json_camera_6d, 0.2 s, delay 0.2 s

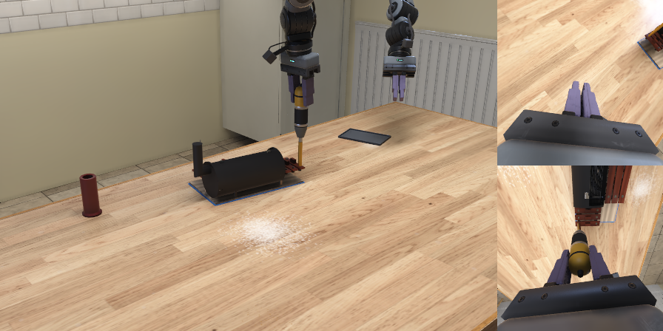R 139 -173 1510, 10 89 44, -64 -28 71, 35. L 452 -210 1756, -10 95 -28, -98 -5 17, 8. Base. Camera 647, -1 -93 -38
{"right": {"position": [0.139, -0.173, 1.510], "rotation": [-0.761, 0.352, -0.544, -0.641, -0.282, 0.714], "gripper": 0.035}, "left": {"position": [0.452, -0.210, 1.756], "rotation": [-0.149, -0.296, -0.943, -0.984, -0.047, 0.171], "gripper": 0.008}, "base": [0.000, 0.000, 0.000]}

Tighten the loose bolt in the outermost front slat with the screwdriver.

{"right": {"position": [0.140, -0.174, 1.508], "rotation": [-0.751, 0.353, -0.558, -0.654, -0.281, 0.703], "gripper": 0.000}, "left": {"position": [0.452, -0.210, 1.756], "rotation": [-0.149, -0.296, -0.943, -0.984, -0.047, 0.171], "gripper": 0.009}, "base": [0.000, 0.000, 0.000]}
